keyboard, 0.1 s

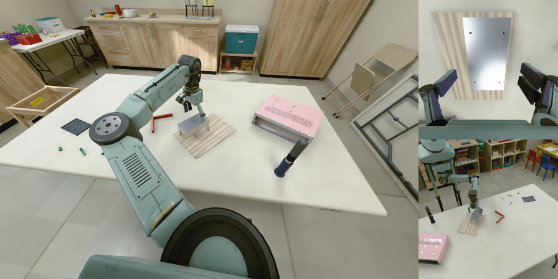R -74 464 569, 0 100 0, -65 0 76, 112. Base. Camera 586, 0 75 66, 100 0 0

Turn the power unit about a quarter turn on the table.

> d1 f3 x7
